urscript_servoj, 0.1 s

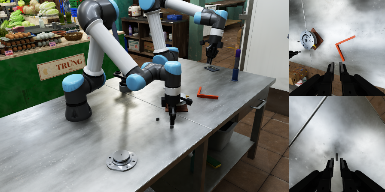R joints 13 21 112 133 90 149, 551 -170 53, -1 0 -100, 69 -72 -1, 16. L joints -15 -13 120 102 71 -16, 464 306 230, 0 -34 -94, 0 94 -34, 13. Camera 1184 -959 673, -65 62 -43, 70 71 -4
servoj([0.2233, 0.3595, 1.9620, 2.3190, 1.5678, 2.5976]) # right
rq_move(207) # right
servoj([-0.2606, -0.2242, 2.0887, 1.7784, 1.2353, -0.2749]) # left
rq_move(216) # left

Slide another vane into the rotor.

servoj([-0.2767, -0.2207, 2.0805, 1.7603, 1.2363, -0.2936]) # left
